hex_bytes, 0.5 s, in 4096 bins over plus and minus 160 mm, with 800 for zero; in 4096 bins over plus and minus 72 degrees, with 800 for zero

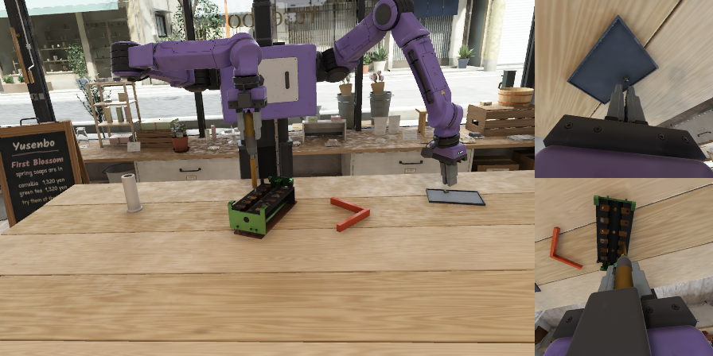R -59 233 970, 1 100 0, -99 1 15, 30. L 530 430 1052, 21 97 7, -34 0 94, 8. Base. Camera 475, -2 35 94, 100 6 0

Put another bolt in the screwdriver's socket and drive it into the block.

80480282B800800800FFF800800800800800800E7A800800800
